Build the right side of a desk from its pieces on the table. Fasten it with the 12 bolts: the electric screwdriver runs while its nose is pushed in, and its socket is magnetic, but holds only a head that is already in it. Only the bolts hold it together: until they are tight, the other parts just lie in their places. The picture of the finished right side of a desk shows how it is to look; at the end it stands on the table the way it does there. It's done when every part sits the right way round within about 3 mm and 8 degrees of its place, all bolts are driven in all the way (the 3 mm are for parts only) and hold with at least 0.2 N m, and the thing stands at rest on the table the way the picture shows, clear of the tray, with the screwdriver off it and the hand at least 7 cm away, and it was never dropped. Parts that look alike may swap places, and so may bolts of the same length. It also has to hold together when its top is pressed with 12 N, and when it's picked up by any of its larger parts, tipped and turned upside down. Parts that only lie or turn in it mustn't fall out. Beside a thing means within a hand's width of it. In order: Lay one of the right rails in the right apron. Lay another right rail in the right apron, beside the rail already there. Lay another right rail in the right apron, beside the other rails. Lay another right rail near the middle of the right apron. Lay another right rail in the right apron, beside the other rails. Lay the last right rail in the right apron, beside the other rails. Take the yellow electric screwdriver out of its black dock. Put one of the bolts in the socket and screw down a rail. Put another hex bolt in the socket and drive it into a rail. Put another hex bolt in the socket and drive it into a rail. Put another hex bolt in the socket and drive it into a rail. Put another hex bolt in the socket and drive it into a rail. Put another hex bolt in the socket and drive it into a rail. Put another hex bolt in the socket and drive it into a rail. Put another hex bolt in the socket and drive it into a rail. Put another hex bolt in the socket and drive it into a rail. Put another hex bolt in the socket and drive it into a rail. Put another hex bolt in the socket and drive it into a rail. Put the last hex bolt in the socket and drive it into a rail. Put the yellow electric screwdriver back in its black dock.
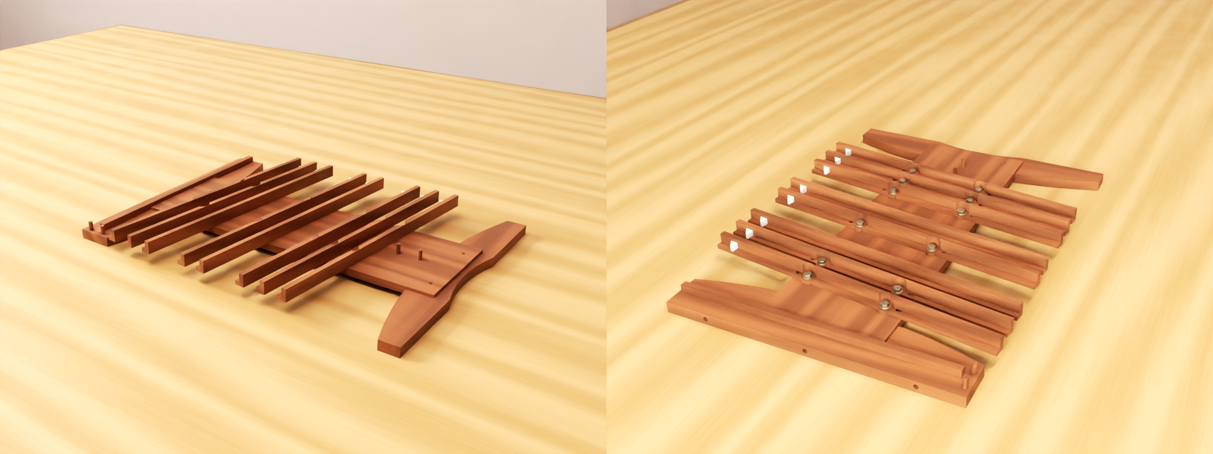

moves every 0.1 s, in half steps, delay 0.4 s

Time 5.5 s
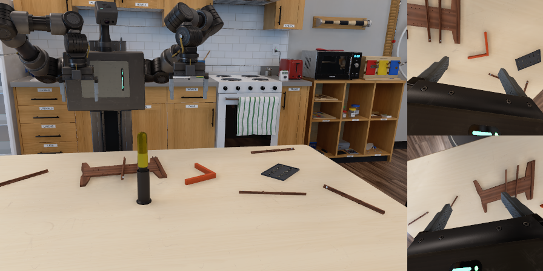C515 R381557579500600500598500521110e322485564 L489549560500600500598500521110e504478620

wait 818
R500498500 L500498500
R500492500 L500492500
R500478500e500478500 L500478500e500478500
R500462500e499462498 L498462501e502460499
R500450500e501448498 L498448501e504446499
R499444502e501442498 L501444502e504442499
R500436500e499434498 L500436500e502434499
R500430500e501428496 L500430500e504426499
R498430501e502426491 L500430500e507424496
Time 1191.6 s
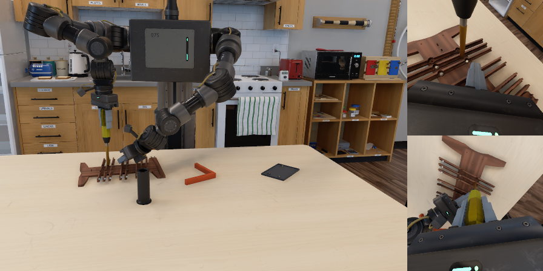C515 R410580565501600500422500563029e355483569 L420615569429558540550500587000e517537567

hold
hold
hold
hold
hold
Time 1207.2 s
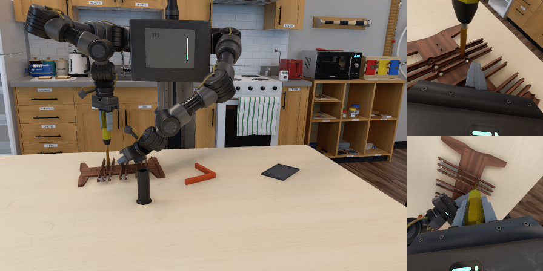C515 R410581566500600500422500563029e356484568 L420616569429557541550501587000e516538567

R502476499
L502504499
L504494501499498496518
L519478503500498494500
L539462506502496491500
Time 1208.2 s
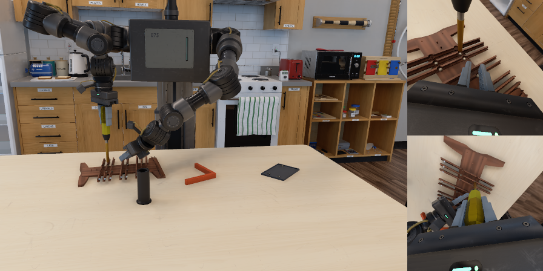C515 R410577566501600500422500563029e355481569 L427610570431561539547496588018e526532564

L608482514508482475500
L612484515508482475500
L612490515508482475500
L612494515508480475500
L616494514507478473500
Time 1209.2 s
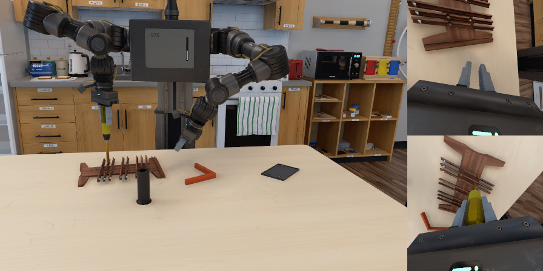C515 R410577565501600500422500563029e355480569 L483601577452583527506472596018e570513569

R520474482500492500500 L611504513502476479500
R531474475500488500500 L613504513501476479500
R539480469500486500500 L616506514500476477500
R548482462500482500500 L616508514498474478500e557480557
R553484459500480500500 L615514512499474480500e557494563
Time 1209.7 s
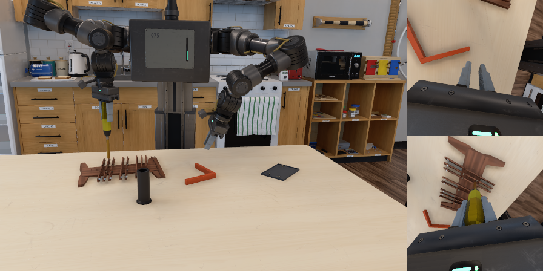C515 R412571563501600500420500560029e357476569 L511601580464591520481471594018e587505580

R555484458498480501500 L616516514499474480500e559506571
R555484460498480501500e559488488 L614518515499474480500
R555478458498480501500 L611516513497474480500
R553480459500480500500 L609516512495474481500e539502568
R552490461500480500500 L610524516495474481500e542520580
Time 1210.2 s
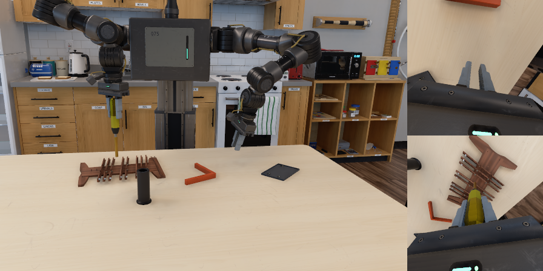C515 R424568554500600501412500547029e369474565 L541604584478597513455478587018e603503596

R553488459499480498500 L610522516493474481500
R549490460498480499500 L608524514493476483500
R544490463498484501500 L598526511494478485500
R537490467498486501500 L575528509494482487500
R530490473500490500500 L548526508495488491500
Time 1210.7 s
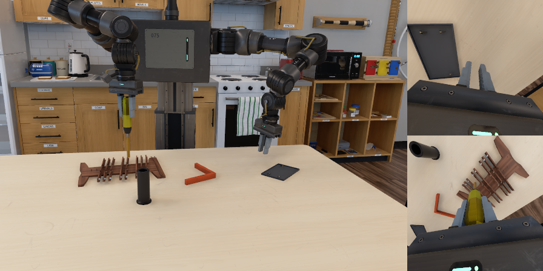C515 R438564543500600501404500530029e385471562 L570609587492600505433491574018e614505616

R518494483500492500500 L521520502
R510496491 L508514498499498498500
R505496496
hold
R499498502500498500500
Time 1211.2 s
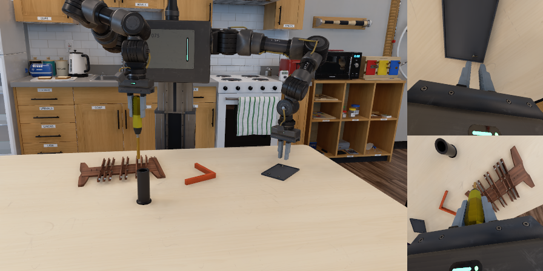C515 R448562535500600500402500518029e396471562 L587615589500600501423500564018e618506624

R499498502
hold
hold
hold
hold
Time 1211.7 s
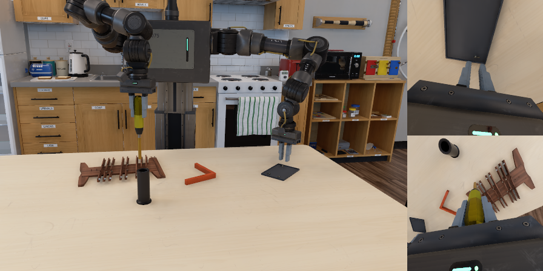C515 R448562535500600500401500517029e397471562 L587616589501600501423500564018e617507624

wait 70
L498502501
L497504497498504501500
L494506493498508501500
L491506490500512500500
L489508489500512500500
L489512491498510501500
L492516494498508501500
L496518499
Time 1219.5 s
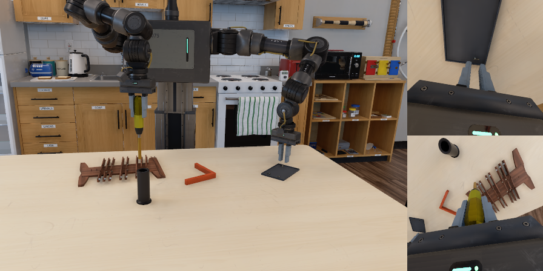C515 R448562535500600500401500517029e397471562 L586618587500600500427500569018e617507622

L498514499
L498510501
L498506501
L500504500
hold
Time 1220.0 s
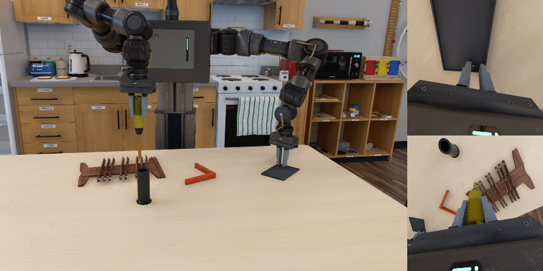C515 R448562535500600500401500517029e397471562 L584621586500600500431500572018e615509619

L500500500500500500493
hold
hold
L500500500
hold
hold
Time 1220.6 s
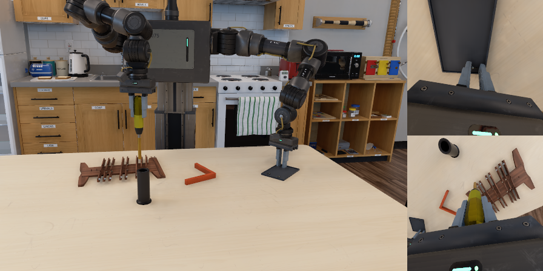C515 R448562535500600500401500517029e397471562 L584622586500600500431500572018e615510618

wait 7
L499498498
L501498496
L500498492
L498500492
L498500494
hold
L500500500
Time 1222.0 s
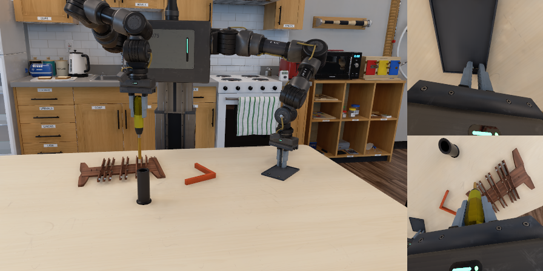C515 R448562535500600500401500517029e397471562 L584622585500600499431500572013e615510618

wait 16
L498500501500500500505
hold
hold
hold
hold
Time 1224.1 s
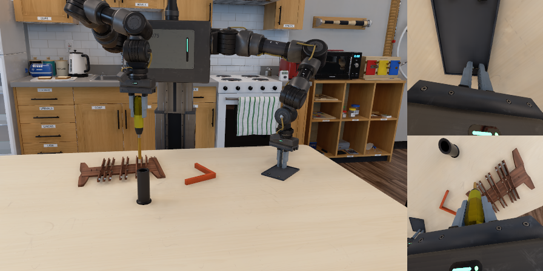C515 R448562535500600500401500517029e397471562 L584622584500600500431500572013e615510617

L500494500500498500500
L502488499500496500491
L500482500500488500500
L501480502500478500500
L499482502500462500500e503488503
L499486502500448500500
